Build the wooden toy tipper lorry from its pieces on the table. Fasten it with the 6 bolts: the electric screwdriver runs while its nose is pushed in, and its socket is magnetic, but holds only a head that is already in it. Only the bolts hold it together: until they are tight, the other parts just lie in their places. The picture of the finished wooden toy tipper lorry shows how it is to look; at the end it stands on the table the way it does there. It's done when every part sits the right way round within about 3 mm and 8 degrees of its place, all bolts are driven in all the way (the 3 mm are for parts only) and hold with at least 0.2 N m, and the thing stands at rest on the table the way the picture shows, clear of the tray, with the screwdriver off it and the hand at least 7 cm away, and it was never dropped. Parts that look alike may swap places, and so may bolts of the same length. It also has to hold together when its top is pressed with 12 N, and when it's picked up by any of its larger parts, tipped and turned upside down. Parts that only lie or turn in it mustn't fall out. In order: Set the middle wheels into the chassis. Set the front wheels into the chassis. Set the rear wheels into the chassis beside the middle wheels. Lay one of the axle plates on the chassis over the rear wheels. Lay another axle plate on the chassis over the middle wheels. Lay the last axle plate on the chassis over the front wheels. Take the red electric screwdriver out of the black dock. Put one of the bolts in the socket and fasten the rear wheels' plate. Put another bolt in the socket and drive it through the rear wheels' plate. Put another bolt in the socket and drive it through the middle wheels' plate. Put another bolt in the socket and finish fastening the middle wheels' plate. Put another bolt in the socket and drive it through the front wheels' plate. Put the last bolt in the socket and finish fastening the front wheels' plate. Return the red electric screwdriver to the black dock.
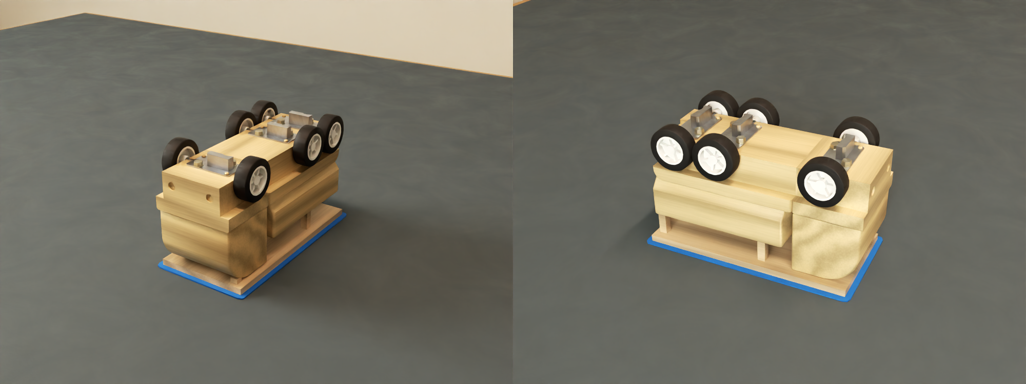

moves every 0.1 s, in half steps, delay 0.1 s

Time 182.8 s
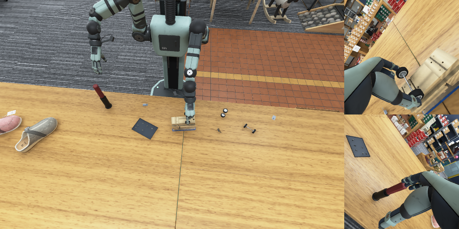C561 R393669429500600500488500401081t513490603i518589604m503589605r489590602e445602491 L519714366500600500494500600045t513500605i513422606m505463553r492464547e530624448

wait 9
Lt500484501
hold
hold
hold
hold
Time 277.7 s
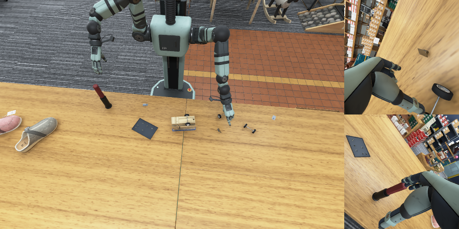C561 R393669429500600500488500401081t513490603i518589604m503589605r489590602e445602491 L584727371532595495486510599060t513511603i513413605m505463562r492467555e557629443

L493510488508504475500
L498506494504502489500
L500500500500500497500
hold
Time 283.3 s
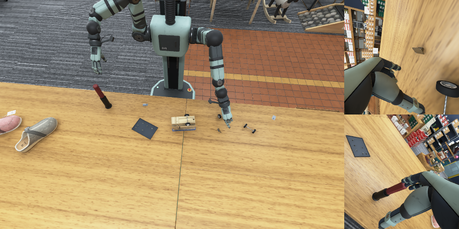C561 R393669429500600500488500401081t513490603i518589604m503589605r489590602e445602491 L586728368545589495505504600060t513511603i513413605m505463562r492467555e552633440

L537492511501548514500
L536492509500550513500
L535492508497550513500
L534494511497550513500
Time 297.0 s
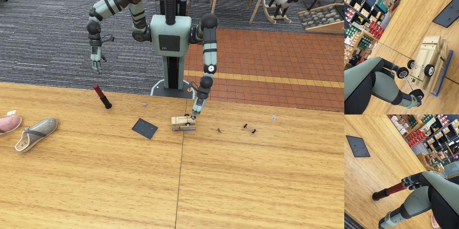C561 R393669429500600500488500401081t513490603i518589604m503589605r489590602e445602491 L528708371500600500532500595045t513499605i513421607m505462552r492464546e543618451

L408498482500460500500
L412500484500462500500
L421504485499466498500e442530493
L435510486497472500500e466534484
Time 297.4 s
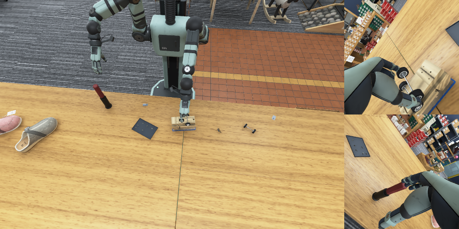C561 R393669429500600500488500401081t513490603i518589604m503589605r489590602e445602491 L508708367500600500504499600045t513499605i513421607m505462552r492464546e526622451

L464522493498482501500
L487530497e495526481
L500520500
hold
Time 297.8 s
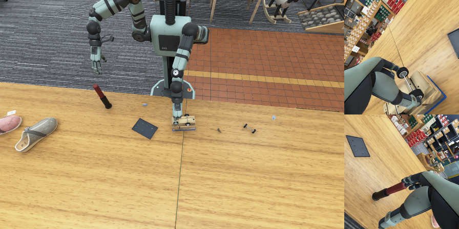C561 R393669429500600500488500401081t513490603i518589604m503589605r489590602e445602491 L501713365500600500493500600045t513499605i513421607m505462552r492464546e521628448

L503500503500500500500
Lt500485500
hold
hold
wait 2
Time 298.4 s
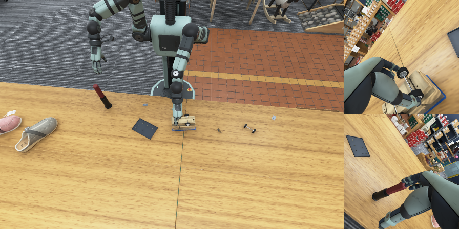C561 R393669429500600500488500401081t513490603i518589604m503589605r489590602e445602491 L501714365500600500493500600045t513499605i513421607m505462552r492464546e521628448

hold
hold
hold
hold
hold
hold
hold
hold
hold
hold
hold
hold
hold
Lt501485500
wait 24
L503506503
L503514503500498500500t501485501
L503516503
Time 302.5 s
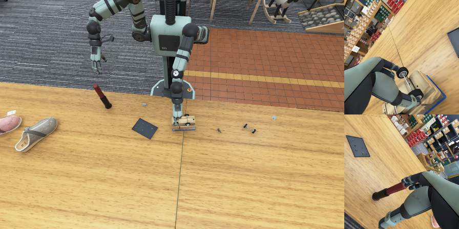C561 R393669429500600500488500401081t513490603i518589604m503589605r489590602e445602491 L501714365500600500493500600044t513498605i513421607m505462552r492464546e521628448

L501514502
L501510502
hold
hold
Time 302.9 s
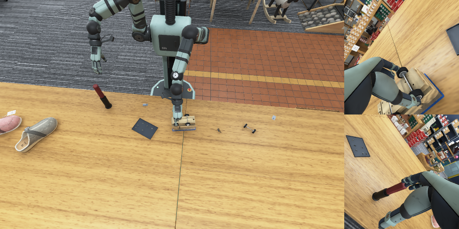C561 R393669429500600500488500401081t513490603i518589604m503589605r489590602e445602491 L501718365500600500492500600045t513498605i513421607m505462552r492464546e521630446

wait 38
Lt500485500
hold
hold
hold
hold
hold
hold
L503500500
L503502500
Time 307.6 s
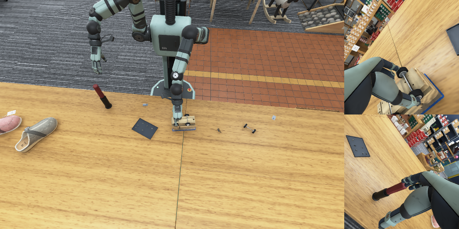C561 R393669429500600500488500401081t513490603i518589604m503589605r489590602e445602491 L501718365500600500492500600044t512498605i513421607m505462552r492464546e521630446

L503506503
L503508503
L503508503
Lt501486500
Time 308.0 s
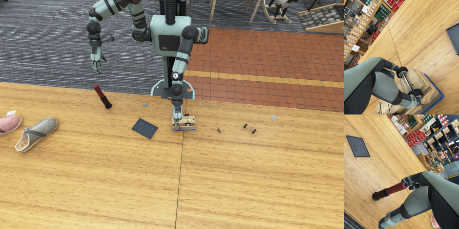C561 R393669429500600500488500401081t513490603i518589604m503589605r489590602e445602491 L501718365500600500492500600044t512498605i513421607m505462552r492464546e521631446

hold
hold
hold
hold
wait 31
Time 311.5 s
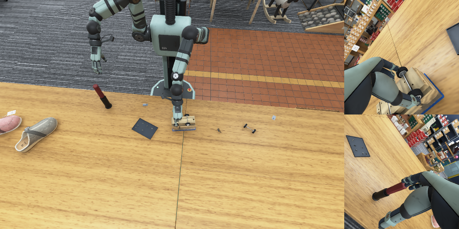C561 R393669429500600500488500401081t513490603i518589604m503589605r489590602e445602491 L501719365500600500492500600044t513498605i513422607m505462552r492464546e521631446

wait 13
Lt501485500
L501504504i500512501
hold
hold
hold
Lt501486501
L503504503
hold
Lt501485500
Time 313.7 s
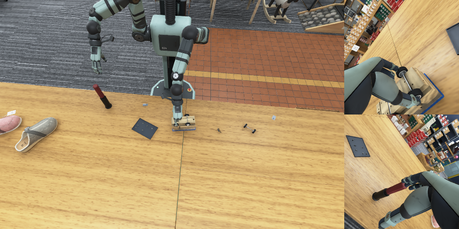C561 R393669429500600500488500401081t513490603i518589604m503589605r489590602e445602491 L501719365500600500492500600043t513498605i512422607m505462552r492464546e521631446

hold
hold
hold
Lt500486500
hold
hold
hold
hold
Li501511501
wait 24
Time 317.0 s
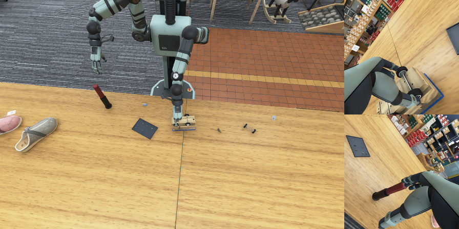C561 R393669429500600500488500401081t513490603i518589604m503589605r489590602e445602491 L501719365500600500492500600043t513497605i513422606m505462552r492464546e521631446

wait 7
L503502503
L501502504497500500500
hold
L503500503
hold
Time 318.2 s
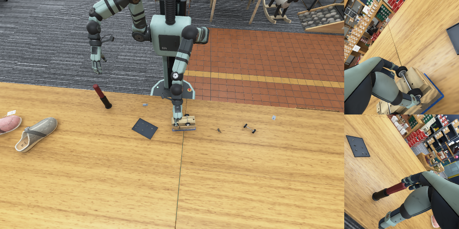C561 R393669429500600500488500401081t513490603i518589604m503589605r489590602e445602491 L501719365500600499492501600043t513497605i513422606m505462552r492464546e521630446

L503502503
hold
hold
hold
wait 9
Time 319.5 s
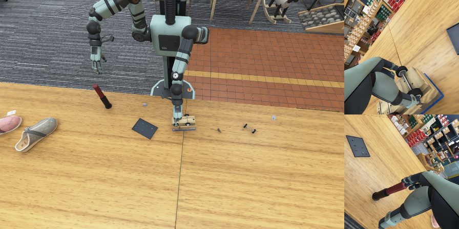C561 R393669429500600500488500401081t513490603i518589604m503589605r489590602e445602491 L501719365500600499492501600043t513497605i513421606m505462552r492464546e521630446

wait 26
Lt501486501
hold
hold
hold
hold
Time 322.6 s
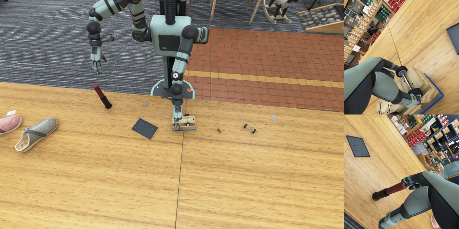C561 R393669429500600500488500401081t513490603i518589604m503589605r489590602e445602491 L502719365500600499492501600043t513497606i513421606m505462552r492464546e521630446

hold
Lt500486500
L501504502
L503508503501500502500
L503510503
L503510503
L503510503502500499500
hold
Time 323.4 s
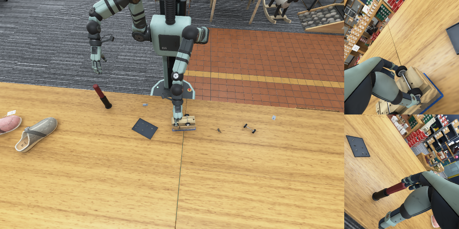C561 R393669429500600500488500401081t513490603i518589604m503589605r489590602e445602491 L502719365500600500492500600043t513497605i513421606m505462552r492464546e521631446

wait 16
Li500513501
hold
hold
hold
hold
hold
hold
hold
hold
hold
hold
hold
hold
hold
hold
hold
Lt500486500
hold
hold
hold
hold
Li501512502
hold
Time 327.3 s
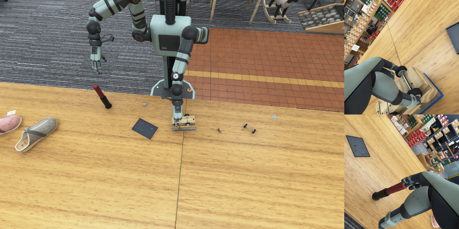C561 R393669429500600500488500401081t513490603i518589604m503589605r489590602e445602491 L502719365500600500492500600043t513497605i512422606m505462552r492464546e521631446

hold
hold
Lt499486500i500514501
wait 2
Lt500486500
hold
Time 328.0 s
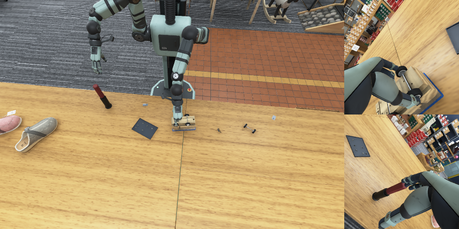C561 R393669429500600500488500401081t513490603i518589604m503589605r489590602e445602491 L502719365500600500492500600043t513497605i512422606m505462552r492464546e521631446

hold
hold
L502506506
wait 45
L503508503
L503512503
L503514503
L503516503
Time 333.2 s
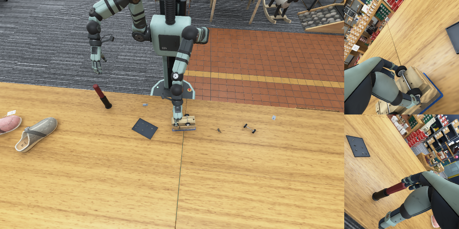C561 R393669429500600500488500401081t513490603i518589604m503589605r489590602e445602491 L501719365500600500492500600043t513497605i512422606m505462552r492464546e521631446

L504516505503500500500
hold
hold
Lt500486501
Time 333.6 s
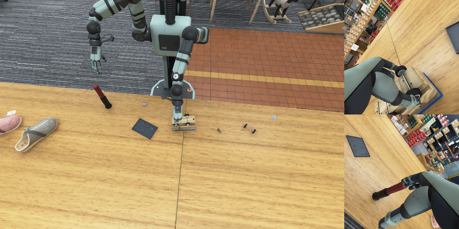C561 R393669429500600500488500401081t513490603i518589604m503589605r489590602e445602491 L502720365500600501492499600043t512497605i512422606m505462552r492464546e521631445

hold
hold
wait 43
L502512506499500498500
L502510506
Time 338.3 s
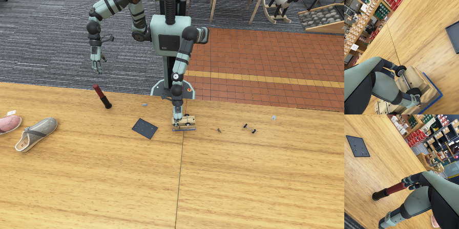C561 R393669429500600500488500401081t513490603i518589604m503589605r489590602e445602491 L502720365500600501492499600043t512497605i512422606m505462552r492464546e521631445

hold
L502510506500500500500t501486500
hold
hold
Li501513502
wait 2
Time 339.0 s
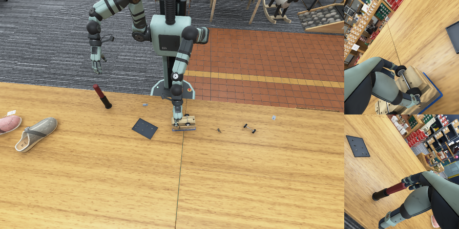C561 R393669429500600500488500401081t513490603i518589604m503589605r489590602e445602491 L502720365500600500491500600043t513497605i513420606m505462552r492464546e521631446

L501510504500500500500t500487501i500513502
hold
Li500514502
hold
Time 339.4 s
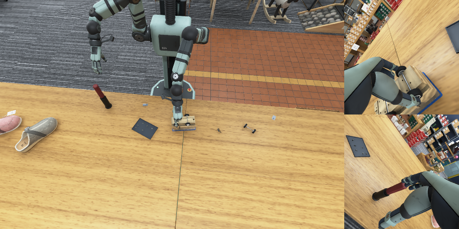C561 R393669429500600500488500401081t513490603i518589604m503589605r489590602e445602491 L502720365500600500491500600045t512498605i512420606m505462552r492464546e521631446

Lt501484500
hold
Lt501485500
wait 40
Li500512502
Lt500493501i500506501
Lt500501500i501500500
Li501500500
L502504506i500499500
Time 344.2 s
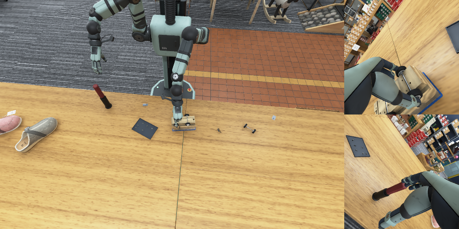C561 R393669429500600500488500401081t513490603i518589604m503589605r489590602e445602491 L502720365500600500491500600047t512500605i513419606m505462552r492464546e520631446

Lt500500501
Lt500501500i499499500
Lt500506499i500499499m500500501r500500501
Lt501509498i500497499m500501504r500501504
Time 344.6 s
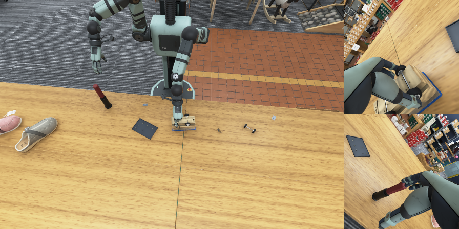C561 R393669429500600500488500401081t513490603i518589604m503589605r489590602e445602491 L502721366500600500491500600051t512502605i512416605m505462552r492464546e520631446

Lt500509498i500495499m500502506r500502506
Lt500504499i500494498m500501506r500502506
Lm500500505r500501504
Li500499500m500500504r500501503
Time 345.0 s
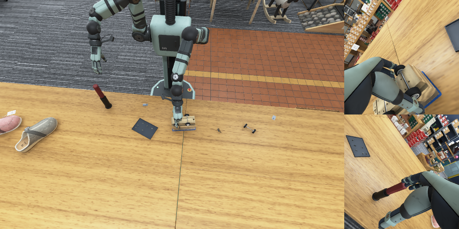C561 R393669429500600500488500401081t513490603i518589604m503589605r489590602e445602491 L502721366500600500491500600060t512511603i512412604m505464558r492466552e520631446

Lr500500502
hold
hold
hold
L503486500
